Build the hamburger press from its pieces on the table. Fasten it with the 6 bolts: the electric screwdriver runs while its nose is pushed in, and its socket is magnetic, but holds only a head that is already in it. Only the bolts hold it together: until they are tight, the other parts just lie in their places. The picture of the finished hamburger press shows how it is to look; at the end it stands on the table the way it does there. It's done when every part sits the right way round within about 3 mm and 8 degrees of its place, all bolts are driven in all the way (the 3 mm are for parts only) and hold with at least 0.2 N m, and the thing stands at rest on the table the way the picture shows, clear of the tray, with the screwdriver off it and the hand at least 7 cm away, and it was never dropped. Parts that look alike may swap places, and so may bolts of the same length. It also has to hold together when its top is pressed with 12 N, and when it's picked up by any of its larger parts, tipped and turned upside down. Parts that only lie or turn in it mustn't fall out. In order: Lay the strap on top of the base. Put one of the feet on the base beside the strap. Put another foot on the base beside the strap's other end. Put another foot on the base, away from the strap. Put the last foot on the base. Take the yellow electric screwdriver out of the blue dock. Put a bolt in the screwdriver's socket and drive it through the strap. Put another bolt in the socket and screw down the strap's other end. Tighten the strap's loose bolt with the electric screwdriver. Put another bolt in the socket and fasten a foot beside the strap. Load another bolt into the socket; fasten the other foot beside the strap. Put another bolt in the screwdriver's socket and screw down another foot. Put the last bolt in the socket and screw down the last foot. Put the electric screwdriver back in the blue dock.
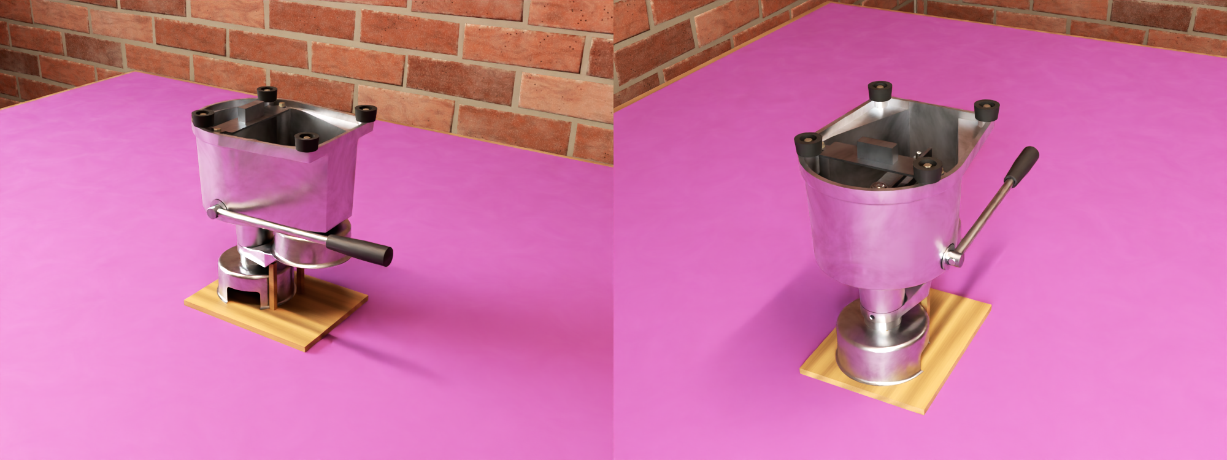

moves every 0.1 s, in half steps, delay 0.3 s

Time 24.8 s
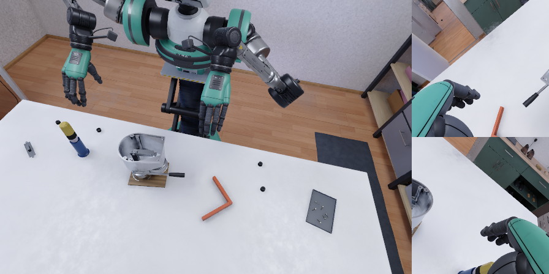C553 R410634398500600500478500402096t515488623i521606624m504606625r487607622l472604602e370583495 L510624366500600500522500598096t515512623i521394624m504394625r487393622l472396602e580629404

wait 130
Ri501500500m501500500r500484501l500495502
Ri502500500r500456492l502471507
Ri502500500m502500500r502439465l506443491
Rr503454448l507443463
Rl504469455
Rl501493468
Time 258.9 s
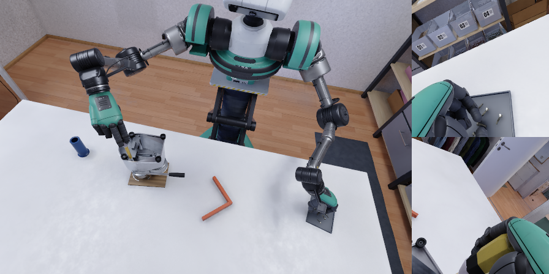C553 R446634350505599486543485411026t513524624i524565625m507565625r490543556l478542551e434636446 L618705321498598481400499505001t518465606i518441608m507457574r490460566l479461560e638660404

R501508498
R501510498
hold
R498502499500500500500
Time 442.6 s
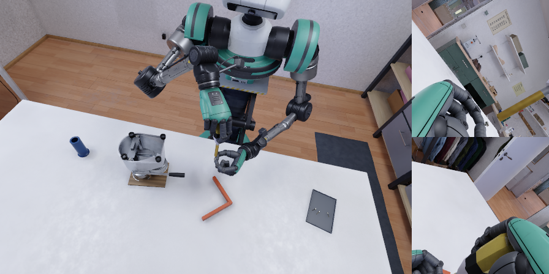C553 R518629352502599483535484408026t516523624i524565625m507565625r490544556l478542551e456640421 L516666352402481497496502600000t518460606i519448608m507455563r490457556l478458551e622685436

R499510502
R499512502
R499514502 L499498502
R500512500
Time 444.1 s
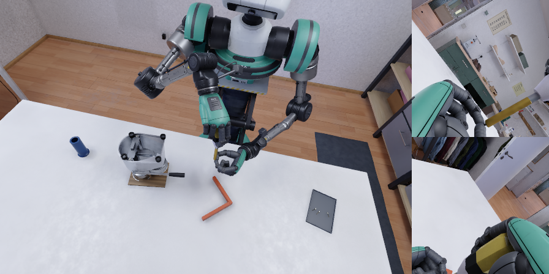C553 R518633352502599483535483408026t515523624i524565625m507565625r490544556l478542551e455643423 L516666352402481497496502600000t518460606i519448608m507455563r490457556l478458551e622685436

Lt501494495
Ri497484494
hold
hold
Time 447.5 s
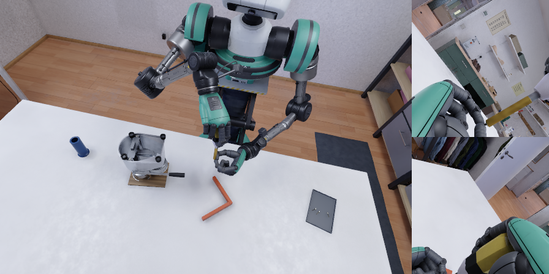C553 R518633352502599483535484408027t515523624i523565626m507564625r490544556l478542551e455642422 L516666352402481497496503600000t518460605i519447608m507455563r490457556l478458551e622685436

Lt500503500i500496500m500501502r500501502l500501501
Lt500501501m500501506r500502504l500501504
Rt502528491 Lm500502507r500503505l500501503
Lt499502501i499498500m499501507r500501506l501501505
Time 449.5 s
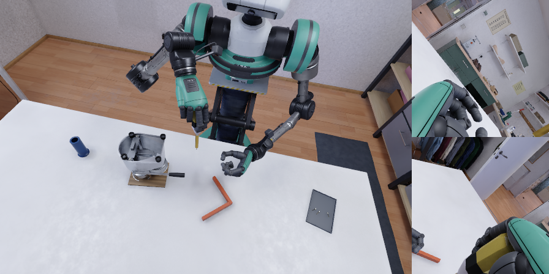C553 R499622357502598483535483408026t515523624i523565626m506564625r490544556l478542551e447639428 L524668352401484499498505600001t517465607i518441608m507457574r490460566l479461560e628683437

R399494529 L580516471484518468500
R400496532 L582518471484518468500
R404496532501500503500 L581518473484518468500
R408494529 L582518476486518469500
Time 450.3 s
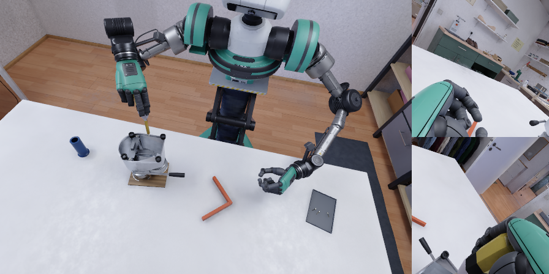C553 R461621369501598483535483408026t515523624i523565626m507565625r490544556l478542551e431640452 L557677342405525520525519595001t517465607i518441608m507457574r490460566l479461560e657655421

R477528508 L579520479484520468500
R493520506 L580520475484518468500
R501510503 L580520475486518469500
L580520475486518469500
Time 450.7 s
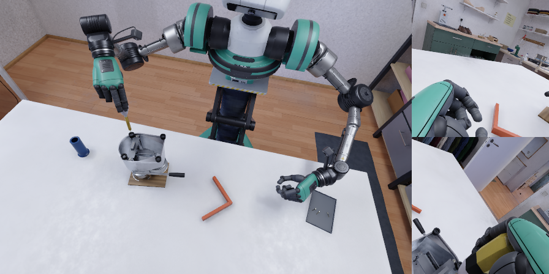C553 R444623373501598483535483408026t514523624i523565626m507565625r490544556l478542551e429640460 L574681337417548528542522588001t517465607i518441608m507457574r490460566l479461560e661647418

L580518475484518468500
L580518475485518466500
L578520476485518466500
L578522476484518468500
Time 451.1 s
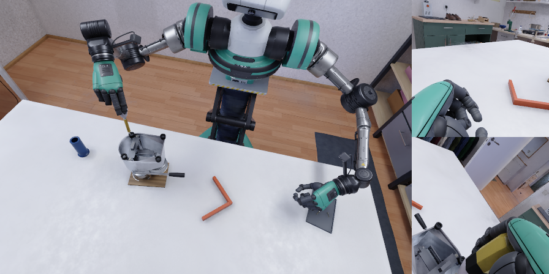C553 R442627374501599483535484408026t514523624i523565626m507565625r490544556l478542551e429642463 L594687332436570532559519578001t517465607i518441608m507457574r490460566l479461560e660643413

L580522475484518468500
L582522476484518468500
L580520475484518468500
L578520476484518468500
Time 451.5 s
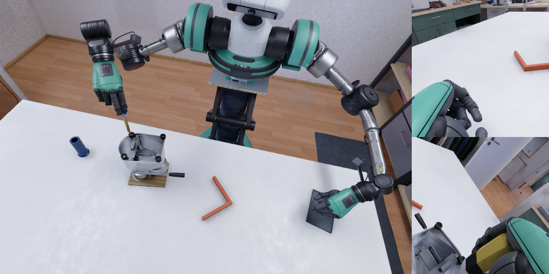C553 R442627374501599483535484408026t514523624i523565626m507565625r490544556l478542551e429642463 L611692326458586530572512568001t517465607i518441608m507457574r490460566l479461560e657641408

Rm499488495 L566524478487516472500
L551530483490512477500
L530530490493508484500
L511526498
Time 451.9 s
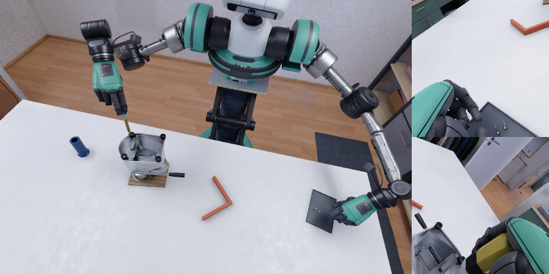C553 R442627374501599483535484408026t514523624i523565626m507565625r490544556l478542551e429642463 L629697321482595524582502557001t517465607i518441608m507457574r490460566l479461560e652639402

L502516501
hold
hold
hold
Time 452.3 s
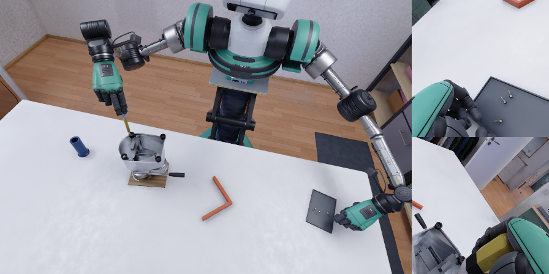C553 R442627374501599483535484408026t514524624i523565626m506565625r490544556l478542551e429642463 L637703318494598520585495552001t517465607i518441608m507457574r490460566l479461560e648639398

hold
hold
hold
hold
hold
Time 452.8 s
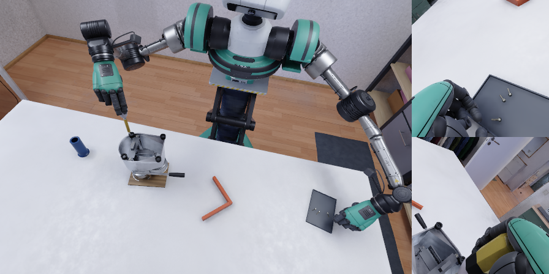C553 R442627374501599483535484408026t514524624i523565626m506565625r490544556l478542551e429642463 L637704318494598520585495552001t517465607i518441608m507457574r490460566l479461560e648639398

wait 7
R503498503
R508498507t503528491
R508496507
hold
R501496503
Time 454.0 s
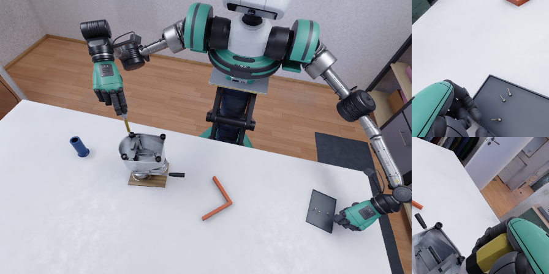C553 R442627374501599483535484408026t514524624i523565626m506565625r490544556l478542551e429642463 L637704318494598520585495552001t517465607i518441608m507457574r490460566l479461560e648639398

hold
hold
hold
hold
hold
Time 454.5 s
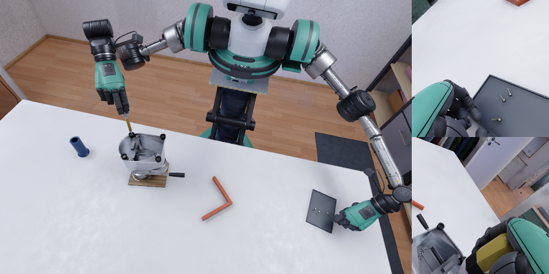C553 R443627375501599483535484408026t514524624i523565626m506565625r490544556l478542551e429642463 L637704318494598520585495552001t517465607i518441608m507457574r490460566l479461560e648639398

hold
hold
hold
hold
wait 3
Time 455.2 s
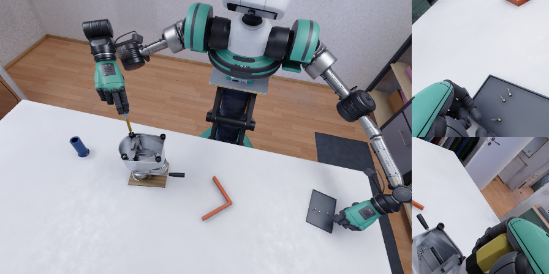C553 R443627375501599483535484408026t514524624i523565626m506565625r490544556l478542551e429642463 L637704318494598520585495552001t517465607i518441608m507457574r490460566l479461560e648639398

hold
hold
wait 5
R500498500
R501500498
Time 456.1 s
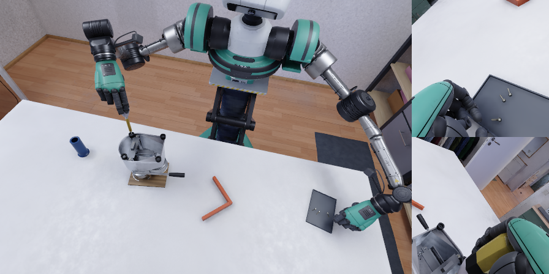C553 R443627375501599483535484408026t514524624i523565626m506565625r490544556l478542551e429642463 L637704318494598520585495552001t517465607i518441608m507457574r490460566l479461560e648639398

R501502498
R501504498
R500504500
R501504503
R500504504
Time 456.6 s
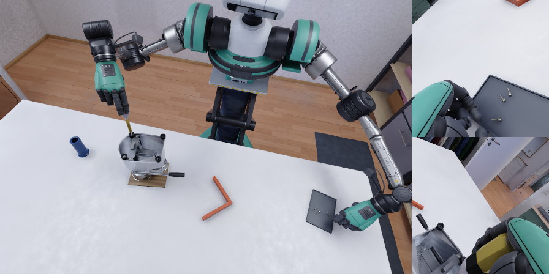C553 R443628374501599483535484408026t514524624i523565626m506565625r490544556l478542551e429642463 L637704318494598520585495552001t517465607i518441608m507457574r490460566l479461560e648639398

R500504504
R501502503
R501504503
hold
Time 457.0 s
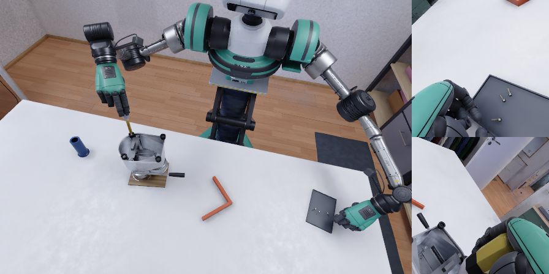C553 R443629374501599483535484408026t514524624i523565626m506565625r490544556l478542551e429643464 L637704318494598520585495552001t517465607i518441608m507457574r490460566l479461560e648639398

R501502503i499484494
hold
hold
R500496500i497485495
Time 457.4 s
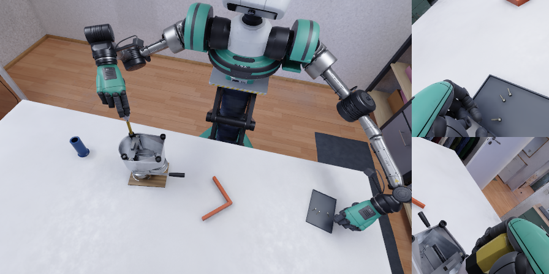C553 R443630375501599483535484408026t514524624i523565626m506565625r490544556l478542551e430644465 L637704318494598520585495552001t517465607i518441608m507457574r490460566l479461560e648639398

hold
hold
Rt504528491
hold
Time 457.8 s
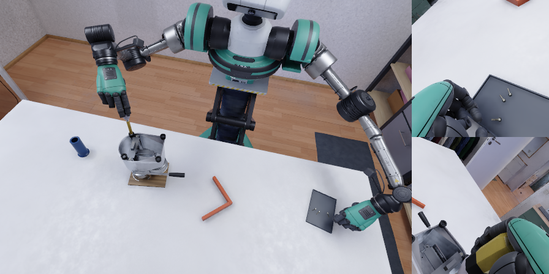C553 R443631375501599483535484408026t514524624i524565625m506565625r490544556l478542551e430644465 L637704318494598520585495552001t517465607i518441608m507457574r490460566l479461560e648639398

hold
hold
hold
hold
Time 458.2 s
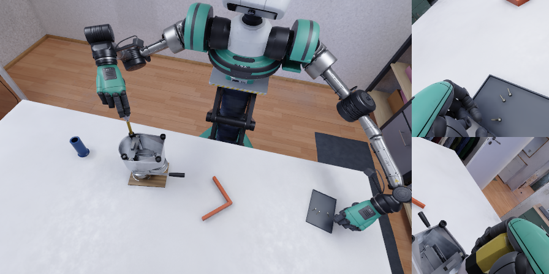C553 R443631375501599483535484408026t515524624i524565625m506564625r490544556l478542551e430644465 L637704318494598520585495552001t517465607i518441608m507457574r490460566l479461560e648639398

hold
hold
R501500503
R501504503
R499506502
R500510500
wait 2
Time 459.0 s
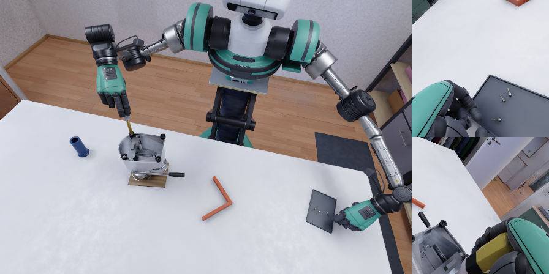C553 R443631375501598483535484408026t515524624i524565625m506564625r490544556l478542551e430644465 L637704319494598520585495552001t517465607i518441608m507457574r490460566l479461560e648639398

hold
R500508500
hold
hold
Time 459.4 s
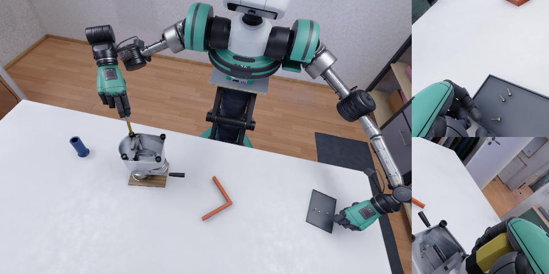C553 R443631375501598483535483408026t515524624i524565625m506564625r490544556l478542551e430645465 L637704319494598520585495552001t517465607i518441608m507457574r490460566l479461560e648639398

R500508500
hold
R500508500
hold
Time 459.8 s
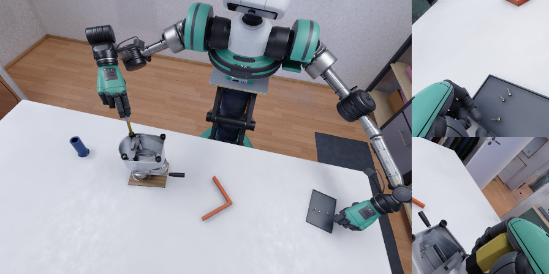C553 R443631375501598482535483408026t515524624i524565625m506564625r490544556l478542551e430645466 L637704319494598520585495552001t517465607i518441608m507457574r490460566l479461560e648639398

hold
R500510500
hold
hold
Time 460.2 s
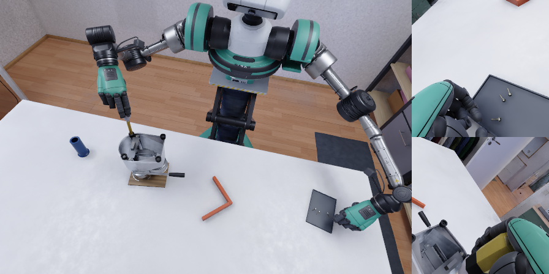C553 R443632375501598482535483408026t515524624i524565625m506564625r490544556l478542551e430645466 L637704319494598520585495552001t517465607i518441608m507457574r490460566l479461560e648639398

hold
hold
hold
R498510499
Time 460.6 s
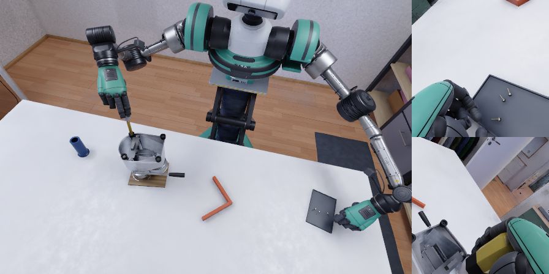C553 R443632375501598482535483408026t515524624i524565625m506564625r490544556l478542551e430645466 L637704319494598520585495552001t517465607i518441608m507457574r490460566l479461560e648639398

Ri498484495
hold
hold
hold
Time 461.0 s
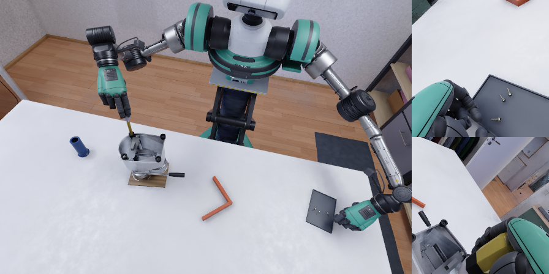C553 R443632375501598482535483408026t515524624i524565625m506564625r490544556l478542551e430645466 L637704319494598520585495552001t517465607i518441608m507457574r490460566l479461560e648639398

hold
hold
hold
hold
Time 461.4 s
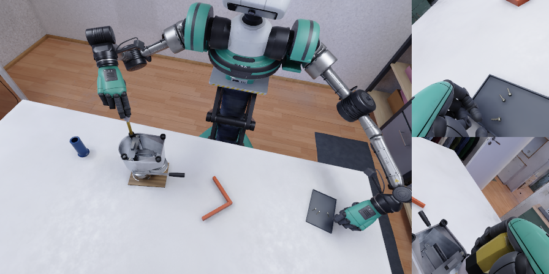C553 R443632375501598482535483408026t515524624i524565625m506564625r490544556l478542551e430645466 L637704319494598520585495552001t517465607i518441608m507457574r490460566l479461560e648639398

hold
R500508500
R500510500
hold
